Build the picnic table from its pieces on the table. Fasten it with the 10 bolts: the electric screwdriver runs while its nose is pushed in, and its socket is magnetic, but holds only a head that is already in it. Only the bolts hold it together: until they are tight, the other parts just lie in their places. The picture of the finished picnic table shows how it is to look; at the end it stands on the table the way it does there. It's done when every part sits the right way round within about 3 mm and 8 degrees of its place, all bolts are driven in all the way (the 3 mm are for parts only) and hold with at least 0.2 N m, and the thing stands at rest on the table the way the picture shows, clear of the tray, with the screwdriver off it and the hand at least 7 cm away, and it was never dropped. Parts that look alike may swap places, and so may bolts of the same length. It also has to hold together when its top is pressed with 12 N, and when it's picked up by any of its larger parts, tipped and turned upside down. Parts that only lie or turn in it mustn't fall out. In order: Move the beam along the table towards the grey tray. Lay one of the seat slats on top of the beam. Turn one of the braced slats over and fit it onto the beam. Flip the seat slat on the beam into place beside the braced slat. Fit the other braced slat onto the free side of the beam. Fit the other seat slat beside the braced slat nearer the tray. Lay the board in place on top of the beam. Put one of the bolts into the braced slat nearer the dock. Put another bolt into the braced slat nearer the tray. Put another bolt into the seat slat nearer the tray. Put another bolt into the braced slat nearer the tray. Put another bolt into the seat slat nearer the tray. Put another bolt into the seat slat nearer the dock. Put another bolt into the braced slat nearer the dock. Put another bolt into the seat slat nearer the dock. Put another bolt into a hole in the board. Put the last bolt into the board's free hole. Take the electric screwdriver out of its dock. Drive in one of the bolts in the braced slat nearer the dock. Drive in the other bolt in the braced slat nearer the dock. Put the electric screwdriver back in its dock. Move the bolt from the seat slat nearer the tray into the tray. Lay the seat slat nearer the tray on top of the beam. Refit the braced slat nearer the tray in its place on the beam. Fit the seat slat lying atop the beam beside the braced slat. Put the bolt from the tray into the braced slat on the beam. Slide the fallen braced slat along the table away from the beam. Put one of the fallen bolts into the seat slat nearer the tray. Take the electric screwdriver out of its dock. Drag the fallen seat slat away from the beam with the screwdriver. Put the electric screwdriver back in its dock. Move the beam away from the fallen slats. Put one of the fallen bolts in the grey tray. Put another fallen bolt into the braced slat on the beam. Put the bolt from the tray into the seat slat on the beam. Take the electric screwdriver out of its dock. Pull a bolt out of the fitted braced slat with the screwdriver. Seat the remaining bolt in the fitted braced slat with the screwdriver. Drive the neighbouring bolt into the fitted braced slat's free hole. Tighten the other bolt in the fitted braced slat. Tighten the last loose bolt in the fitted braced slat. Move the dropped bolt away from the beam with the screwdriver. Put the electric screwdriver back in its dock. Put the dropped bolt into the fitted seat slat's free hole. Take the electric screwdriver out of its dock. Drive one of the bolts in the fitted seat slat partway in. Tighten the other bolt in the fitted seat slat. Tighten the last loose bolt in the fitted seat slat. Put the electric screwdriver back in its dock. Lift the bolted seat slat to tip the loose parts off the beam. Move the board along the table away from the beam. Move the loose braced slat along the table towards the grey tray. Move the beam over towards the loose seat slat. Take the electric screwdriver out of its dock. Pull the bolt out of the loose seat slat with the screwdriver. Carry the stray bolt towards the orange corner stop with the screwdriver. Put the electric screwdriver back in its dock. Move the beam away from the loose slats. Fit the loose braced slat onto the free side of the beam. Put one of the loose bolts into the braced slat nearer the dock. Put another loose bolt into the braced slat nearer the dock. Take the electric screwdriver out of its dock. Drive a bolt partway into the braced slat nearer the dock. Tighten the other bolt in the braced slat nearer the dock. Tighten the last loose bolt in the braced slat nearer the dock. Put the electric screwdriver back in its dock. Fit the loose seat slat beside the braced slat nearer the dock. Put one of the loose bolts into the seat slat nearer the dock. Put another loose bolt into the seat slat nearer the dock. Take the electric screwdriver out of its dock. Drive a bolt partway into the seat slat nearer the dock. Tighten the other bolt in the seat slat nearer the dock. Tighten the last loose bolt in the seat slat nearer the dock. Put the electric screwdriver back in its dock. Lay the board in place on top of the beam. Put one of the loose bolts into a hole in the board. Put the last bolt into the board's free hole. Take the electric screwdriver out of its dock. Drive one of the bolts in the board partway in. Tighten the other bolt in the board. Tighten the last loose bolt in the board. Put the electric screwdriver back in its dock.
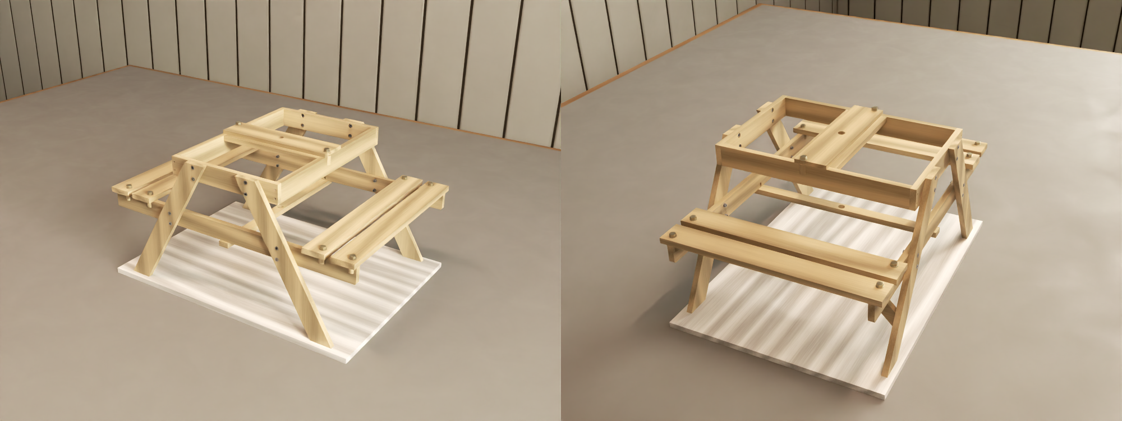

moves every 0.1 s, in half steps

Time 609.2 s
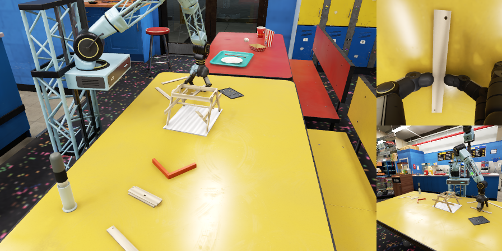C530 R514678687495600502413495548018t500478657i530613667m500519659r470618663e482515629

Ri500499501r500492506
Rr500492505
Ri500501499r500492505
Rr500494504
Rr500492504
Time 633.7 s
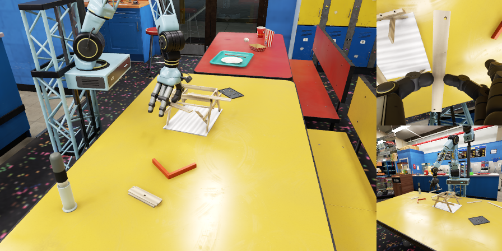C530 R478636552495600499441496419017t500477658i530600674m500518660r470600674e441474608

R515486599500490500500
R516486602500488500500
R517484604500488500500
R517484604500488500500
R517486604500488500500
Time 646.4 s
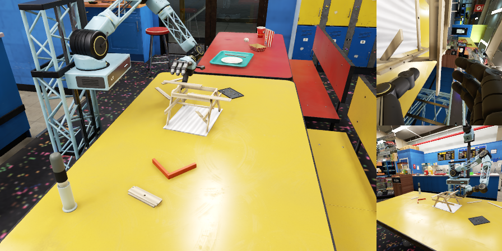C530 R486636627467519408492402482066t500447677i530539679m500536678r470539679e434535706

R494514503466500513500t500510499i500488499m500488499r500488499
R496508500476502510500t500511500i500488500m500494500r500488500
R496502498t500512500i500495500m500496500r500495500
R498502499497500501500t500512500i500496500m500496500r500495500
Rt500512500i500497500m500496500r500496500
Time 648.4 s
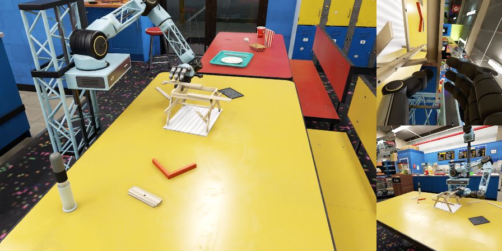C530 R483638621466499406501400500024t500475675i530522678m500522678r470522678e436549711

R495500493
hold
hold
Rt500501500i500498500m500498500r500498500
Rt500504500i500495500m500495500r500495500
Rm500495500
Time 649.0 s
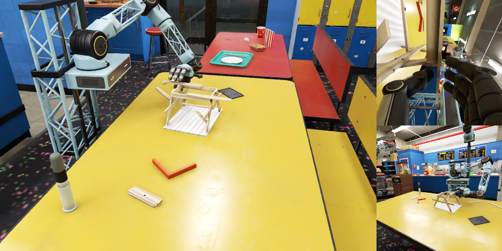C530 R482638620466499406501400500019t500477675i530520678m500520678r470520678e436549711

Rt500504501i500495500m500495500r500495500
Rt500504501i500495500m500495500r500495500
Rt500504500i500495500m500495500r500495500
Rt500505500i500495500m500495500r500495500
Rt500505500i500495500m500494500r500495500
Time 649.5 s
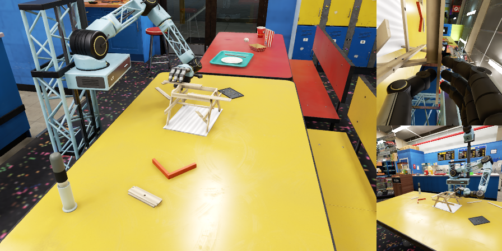C530 R482638620466499406501400500008t500482676i530513678m500513678r470513678e436549711

Rt500505500i500495500m500494500r500495500
Rt500505500i500495500m500495500r500495500
Rt500503498i500499499m500499499r500499499
Rt500508496i500497498m500497498r500497498
Rt500512494i500495497m500495497r500495497
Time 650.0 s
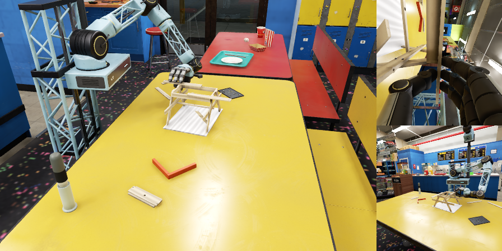C530 R482638620466499406501400500002t500485676i530511678m500510678r470510678e436549711

Rm500494497
Ri500494498
Rm500494498
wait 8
Rm500493497
Ri500494497
hold
hold
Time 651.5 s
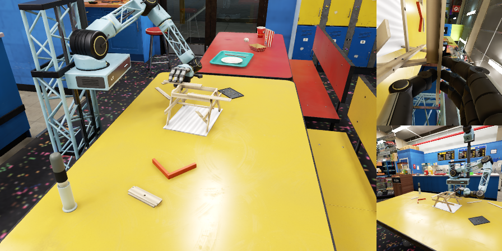C530 R482638620466499406501400500001t500486675i530510678m500510678r470510678e436549711

hold
Ri500494498
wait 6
Rt500510496m500494497
R501496503t500509497m500494498
R503492506t500508497i500495498m500495498r500496499
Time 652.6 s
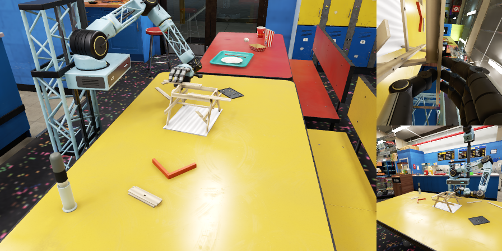C530 R482637620466499406501400500001t500486675i530510678m500510678r470510678e436549711

R509482516501500498500
R515474524506500497500
R526464519517502493500t500508497i500496498e501434473
R537456506531502489500
R549452481548500483500t500507497e483386455
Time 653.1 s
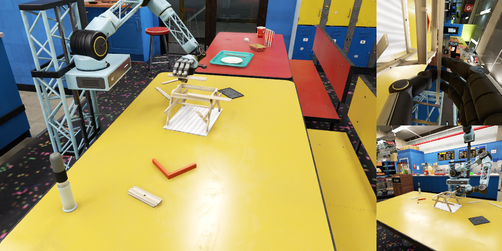C530 R489629624466518408494402483001t500485676i530510677m500510678r470510678e435535705

R549450458562500477500i500497499e465382454
R548454444571500472500r500496498e463382446
R548458435574500472500e470386434
R542464434575500470500m500496498e479390421
R537474436572498471500e490396408
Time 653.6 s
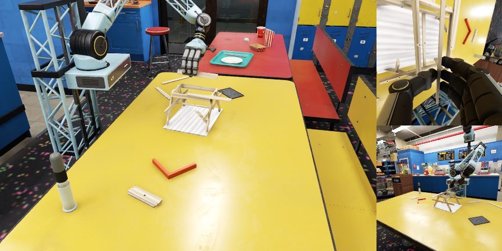C530 R502620610477578442472438427001t500485676i530510678m500510678r470510678e428505689

R525482445561498476500r500497499e498414410
R515488456547500480500e500432419
R508492464541500483500e504432407
R505492464540500485500
R503496465534500487500
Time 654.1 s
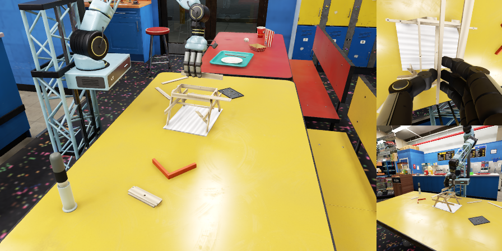C530 R506618599492598480466479409001t500485675i530510678m500510678r470510678e429485663

R500498470532500487500
R500498475529500488500
R500498470529500488500
R497500471531500489500
R495500475531500489500
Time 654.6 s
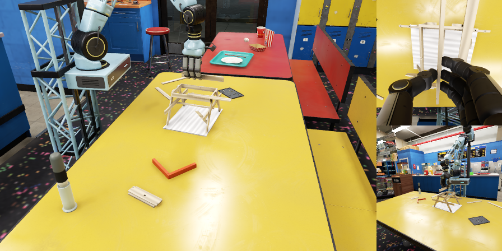C530 R506618593503600507465508407001t500485675i530510678m500510678r470510678e431474637

R494502474529500488500
R493502476529500488500
R491504475528500490500
R491504475528500490500
R491504475529500488500
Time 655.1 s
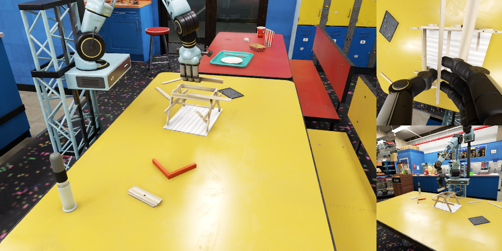C530 R505618587511595530467532411001t500485675i530510678m500510678r470510678e434471619

R487506473529500488500
R486508472531500489500e541518449
R485508474531500489500
R485508474531500489500i500496498
R481510472533500488500
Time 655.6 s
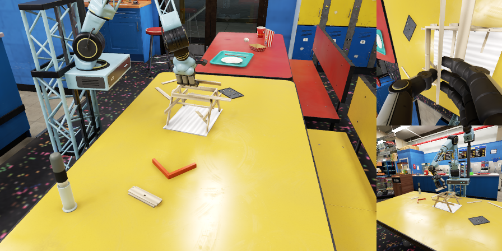C530 R501620580522579557472561425001t500486675i530510678m500510678r470510678e444475604

R478514470536500488500
R476518469536500488500i500496499
R476518469536500488500
R474518468537500486500
R472520467539500487500r500496498e557574401
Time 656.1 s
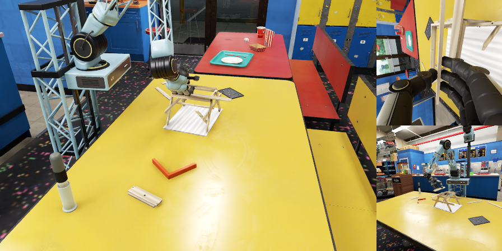C530 R495623572530553579482585450001t500486675i530510678m500510678r470510678e459488582

R471522466540500485500
R471524466540500485500
R468530467540500485500
R468542471539500487500
R472556476536500488500
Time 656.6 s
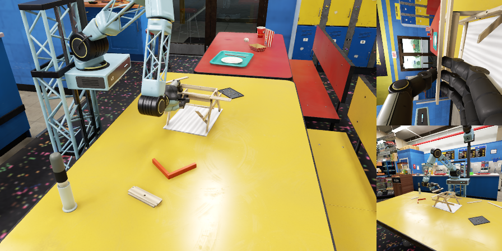C530 R487631564535518592494598483001t500486675i530510678m500510678r470510678e470512553

R479570484525500491500r500497499e507600397
R488578493514500496500e482576402
R495568504e469550418
R502552513500500500500e470530441
R508532518
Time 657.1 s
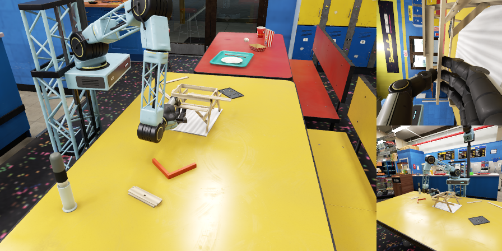C530 R485648564536507593498600493001t500486675i530510678m500510678r470510678e466531530

R508520520
R507510517i500495498
R503506511
hold
hold
hold
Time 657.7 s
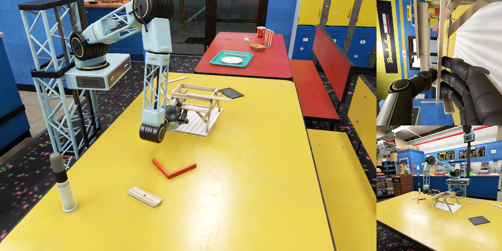C530 R486650567536508593497600492001t500486675i530510678m500510678r470510678e467533530

hold
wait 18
R499502502
R498506504503500499500
R498508504
R498508504503500499500
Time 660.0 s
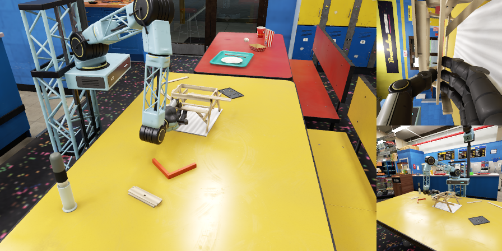C530 R486652567536507593498600494001t500486675i530510678m500510678r470510678e468534529

R498506504
R498506504
hold
hold
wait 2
Rt500506498
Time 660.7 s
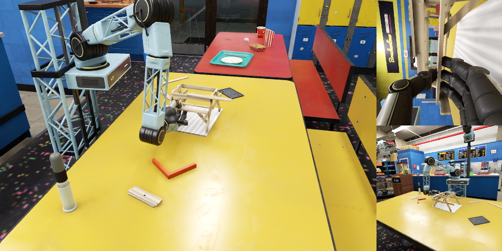C530 R486653568536506593498600494001t500486675i530510678m500510678r470510678e468536529

hold
hold
Rm500496499
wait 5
R501500498500502500500
hold
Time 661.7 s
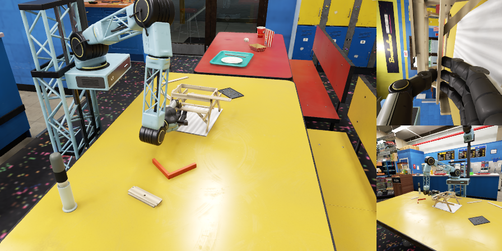C530 R486653568536506593498600494001t500485676i530510678m500510678r470510678e468536528

R500500500
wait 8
Rt500505498i500496498m500497499r500497499
Rt500502499i500498499m500499499r500499499
Rt500499500i500501500m500501500r500501500
hold
